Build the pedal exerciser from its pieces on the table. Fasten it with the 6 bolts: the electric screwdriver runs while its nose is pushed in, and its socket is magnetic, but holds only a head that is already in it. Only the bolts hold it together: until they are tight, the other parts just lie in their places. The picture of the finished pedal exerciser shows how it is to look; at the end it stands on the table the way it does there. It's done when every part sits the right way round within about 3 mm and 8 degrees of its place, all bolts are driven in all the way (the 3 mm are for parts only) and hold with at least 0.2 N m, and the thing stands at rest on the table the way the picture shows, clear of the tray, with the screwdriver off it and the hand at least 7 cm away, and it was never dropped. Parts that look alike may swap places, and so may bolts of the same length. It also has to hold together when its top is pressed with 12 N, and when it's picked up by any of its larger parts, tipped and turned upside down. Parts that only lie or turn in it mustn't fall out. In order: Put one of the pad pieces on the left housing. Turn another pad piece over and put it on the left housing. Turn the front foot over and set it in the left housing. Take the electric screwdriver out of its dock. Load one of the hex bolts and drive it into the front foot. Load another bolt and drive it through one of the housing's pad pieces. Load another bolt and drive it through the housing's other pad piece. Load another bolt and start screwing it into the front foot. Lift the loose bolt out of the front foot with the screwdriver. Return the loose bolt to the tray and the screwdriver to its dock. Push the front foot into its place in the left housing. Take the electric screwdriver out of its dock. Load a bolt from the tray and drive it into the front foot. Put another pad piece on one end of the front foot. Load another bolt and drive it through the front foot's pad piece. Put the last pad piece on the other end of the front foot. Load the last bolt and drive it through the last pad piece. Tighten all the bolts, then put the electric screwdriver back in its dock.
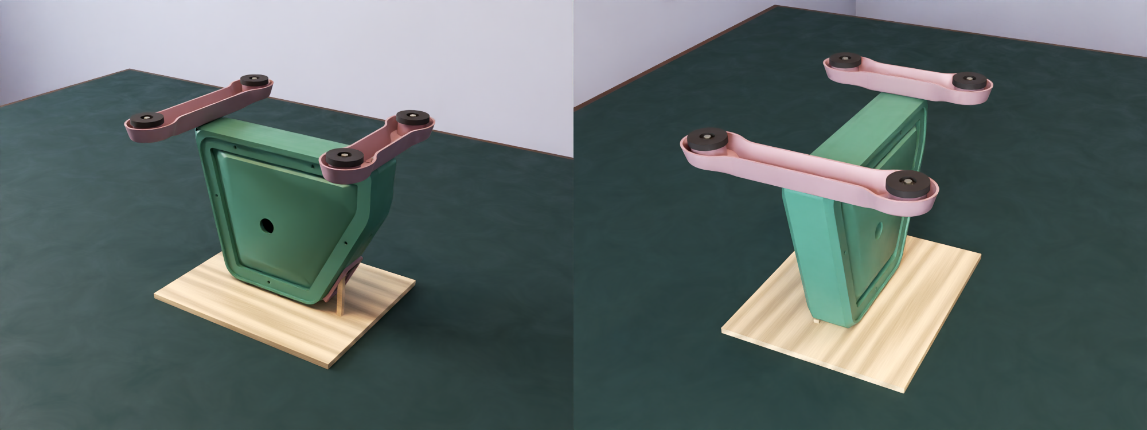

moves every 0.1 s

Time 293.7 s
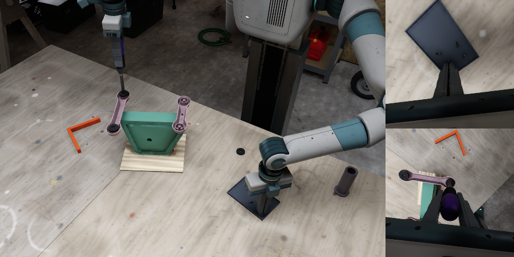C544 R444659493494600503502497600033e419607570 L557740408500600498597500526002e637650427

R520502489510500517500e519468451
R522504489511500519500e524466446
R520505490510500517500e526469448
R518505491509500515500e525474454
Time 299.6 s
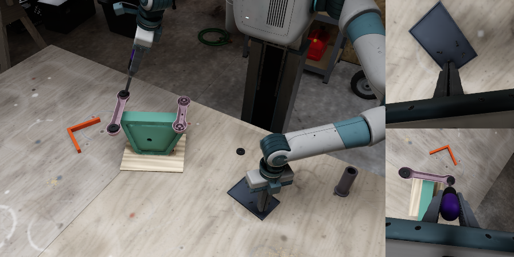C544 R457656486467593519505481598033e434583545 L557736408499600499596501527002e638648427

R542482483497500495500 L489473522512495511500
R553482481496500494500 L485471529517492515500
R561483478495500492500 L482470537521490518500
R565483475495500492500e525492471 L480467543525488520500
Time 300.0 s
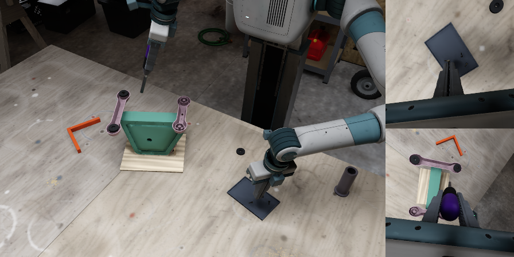C544 R469652481472595516504484599033e440578538 L553729414488599511594507533002e644647427

R565484474494500491500 L477464545528488521500
R563484475495500491500 L475462545530488521500
R563485475494500491500 L473460544531489521500
R563486475494500491500e527495471 L473460545531489520500
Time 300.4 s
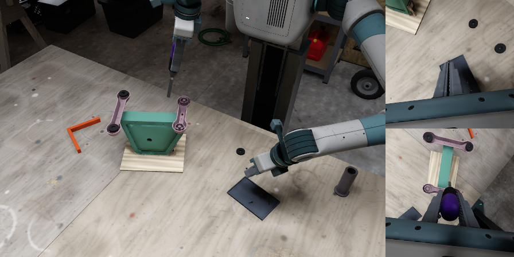C544 R489647472481598511503489599033e448576530 L546718428465587535586516548002e652651430

R564490475494500491500 L473460546532490519500
R566493476494500491500 L473458546533490518500
R562500478495500491500 L474458544534491518500
R556506480495500492500 L476458542533493517500
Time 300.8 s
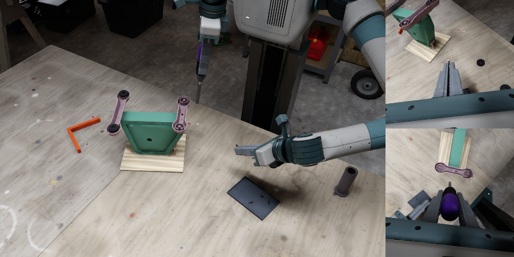C544 R512644463491600504502496600033e457575521 L537704443443558557576512564002e656658434

R547511483496500493500 L479462538531494516500
R537512486496500494500 L483467534527496513500
R526511491 L487474527522497510500
R517509495498500497500 L491481521516498508500
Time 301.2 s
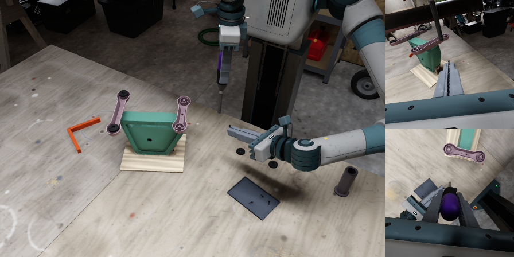C544 R525648458498600501502499600033e462578514 L531694454433530568571503570002e656667438

R508505498 L495488513510499505500
L497493508
R501500501
hold
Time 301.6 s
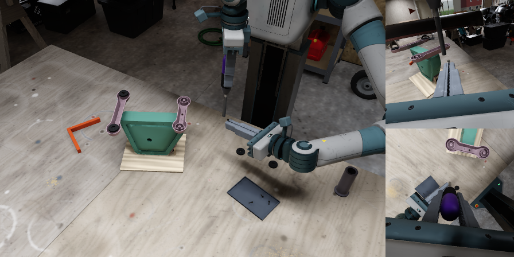C544 R527650457499600500502500600033e463580513 L530691457431521569571500571002e656670440

hold
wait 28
R501498502
R504499501
R507500501
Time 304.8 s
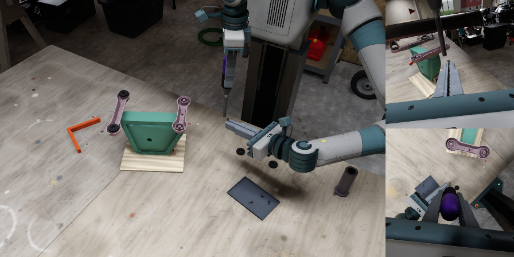C544 R528650457499600500502500600033e463580513 L530691457431521569571500571002e656670440

R510501501
R510502501
R507502501
R504502500 L500498501
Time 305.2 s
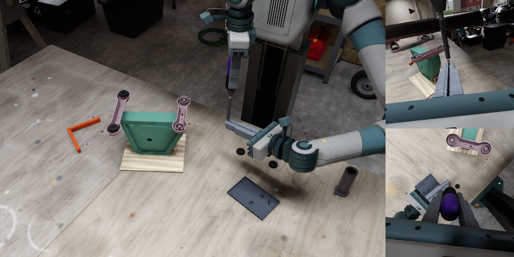C544 R531651457499600500502500600033e465580511 L530691457431521569571500571002e656670440

R501503501
R500503501
hold
hold
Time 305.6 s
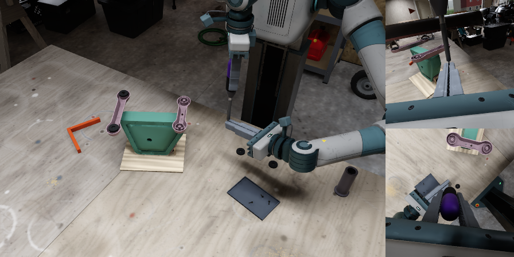C544 R531653457499600500502500600033e465581511 L530691457431521569571500571002e656670440

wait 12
R498500502
hold
hold
R499499501
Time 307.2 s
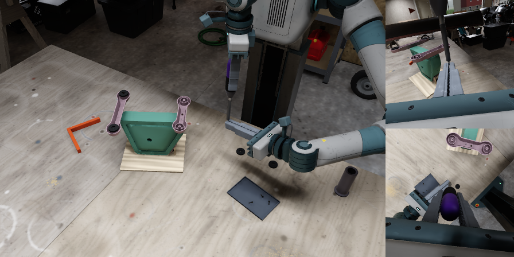C544 R530653457500600500502500600033e465581511 L530691457431521569571500571002e656670440

R501499500
hold
R502499501
R502498502
